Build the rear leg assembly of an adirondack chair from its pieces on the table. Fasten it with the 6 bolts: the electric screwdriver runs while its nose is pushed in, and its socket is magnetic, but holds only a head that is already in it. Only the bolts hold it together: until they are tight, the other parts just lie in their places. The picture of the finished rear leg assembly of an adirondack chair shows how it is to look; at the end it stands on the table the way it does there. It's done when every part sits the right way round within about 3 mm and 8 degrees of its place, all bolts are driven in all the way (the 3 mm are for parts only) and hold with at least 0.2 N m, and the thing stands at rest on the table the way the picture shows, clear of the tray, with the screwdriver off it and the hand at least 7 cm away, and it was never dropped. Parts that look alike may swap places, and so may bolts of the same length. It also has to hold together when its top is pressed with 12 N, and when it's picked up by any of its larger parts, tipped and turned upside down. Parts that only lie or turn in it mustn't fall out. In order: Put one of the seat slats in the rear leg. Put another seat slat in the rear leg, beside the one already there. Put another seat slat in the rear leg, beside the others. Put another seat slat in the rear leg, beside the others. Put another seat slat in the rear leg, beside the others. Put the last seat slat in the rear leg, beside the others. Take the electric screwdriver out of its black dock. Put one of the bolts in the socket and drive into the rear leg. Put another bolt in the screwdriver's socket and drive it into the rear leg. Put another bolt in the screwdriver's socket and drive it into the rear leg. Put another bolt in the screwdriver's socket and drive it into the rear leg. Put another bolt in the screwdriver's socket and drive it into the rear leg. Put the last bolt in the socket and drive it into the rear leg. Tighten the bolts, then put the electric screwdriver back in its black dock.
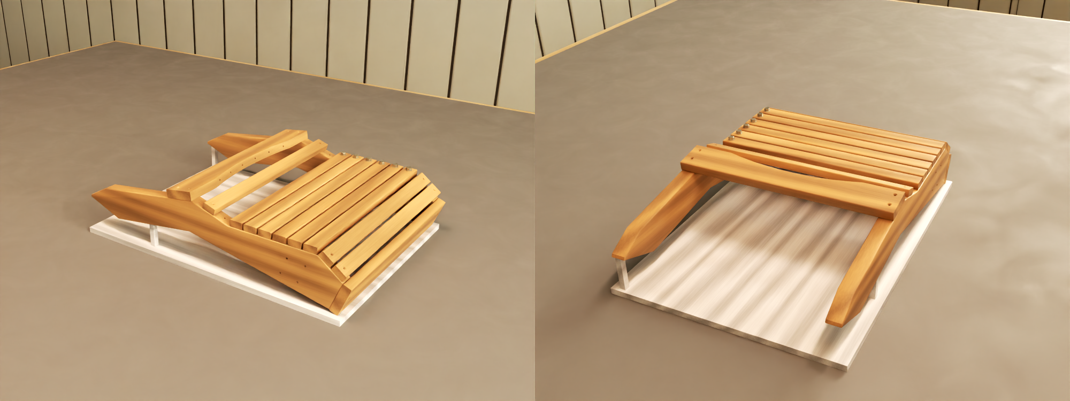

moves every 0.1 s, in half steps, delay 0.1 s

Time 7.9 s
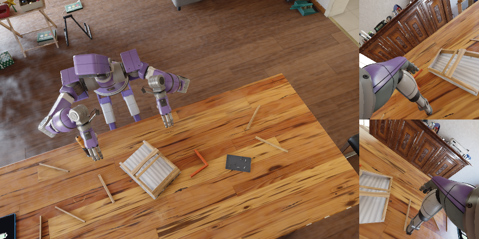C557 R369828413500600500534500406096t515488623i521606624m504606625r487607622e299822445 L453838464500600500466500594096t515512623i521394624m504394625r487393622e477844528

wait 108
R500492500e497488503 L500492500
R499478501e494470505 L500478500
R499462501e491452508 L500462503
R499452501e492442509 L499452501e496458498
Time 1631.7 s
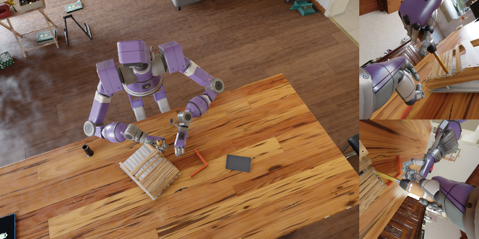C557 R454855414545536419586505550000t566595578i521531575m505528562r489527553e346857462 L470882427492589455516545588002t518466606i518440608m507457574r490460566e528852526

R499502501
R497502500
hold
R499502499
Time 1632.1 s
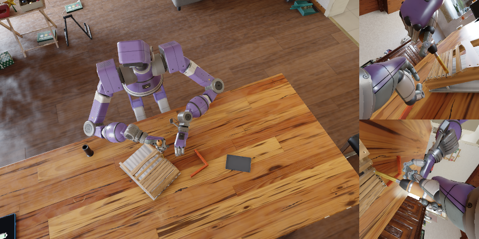C557 R454856414545536419586505550000t566595578i521531575m505528562r489527553e346857462 L470882427492589455516545588002t518466606i518440608m507457574r490460566e528852526

R500502497
R501504499
R503502500
R503502503
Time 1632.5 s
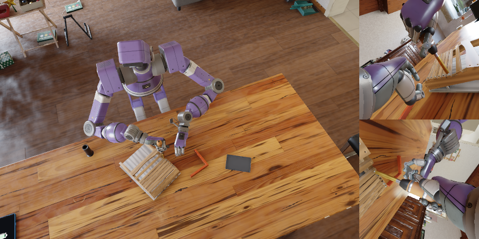C557 R454856413545536419586505550000t566596578i521531575m505528562r489527553e346857462 L470882427492589455516545588002t518466606i518440608m507457574r490460566e528852526

hold
R500502503
R497500503
R497500500
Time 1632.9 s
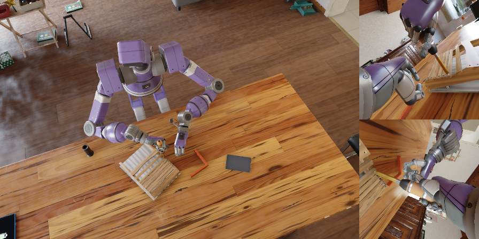C557 R454856414545536419586505550000t566596578i521532575m505528562r489527552e346857462 L470882427492589455516545588002t518466606i518440608m507457574r490460566e528852526

R499500496
R500500497
hold
R501500501
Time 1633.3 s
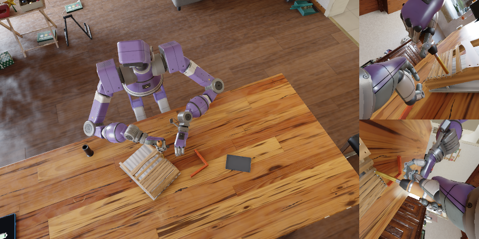C557 R454857413545536419586505550000t566596578i521532575m505528562r489527552e346857462 L470882427492589455516545588002t518466606i518440608m507457574r490460566e528852526

hold
hold
hold
Re472446463
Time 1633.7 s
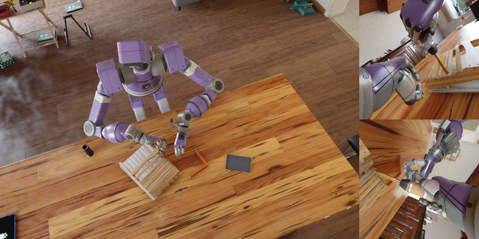C557 R454857413545536419586505550000t566596578i521532575m505528562r489527552e346857462 L470882427492589455516545588002t518466606i518440608m507457574r490460566e528852526

hold
hold
hold
hold
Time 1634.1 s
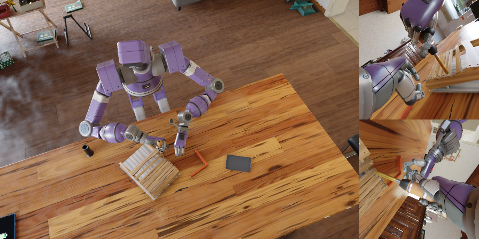C557 R454857413545536419586505550000t566596578i521532575m505528562r489527552e343851458 L470882427492589455516545588002t518466606i518440608m507457574r490460566e528852526

hold
hold
hold
hold
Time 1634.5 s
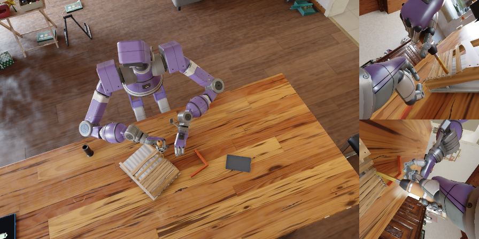C557 R454857413545536419586505551000t566596578i521532575m505528562r489527552e342851458 L470882427492589455516545588002t518466606i518440608m507457574r490460566e528852526

hold
hold
hold
hold
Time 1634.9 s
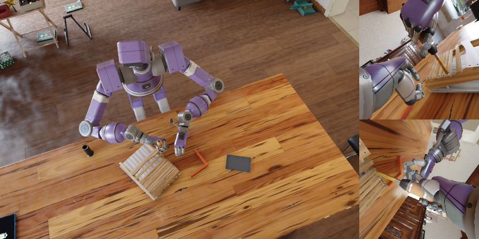C557 R454857413545536419586505551000t566596578i521532575m505528562r489527552e342851458 L470882427492589455516545588002t518466606i518440608m507457574r490460566e528852526

hold
hold
hold
hold
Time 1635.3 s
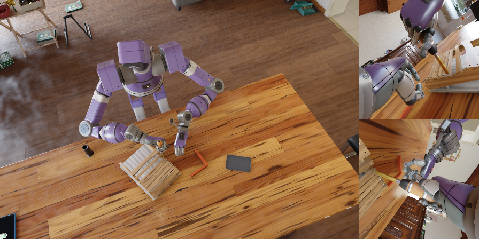C557 R454857413545536419586505550000t566596578i521532575m505528562r489527552e342851458 L470882427492589455516545588002t518466606i518440608m507457574r490460566e528852526

hold
hold
hold
hold
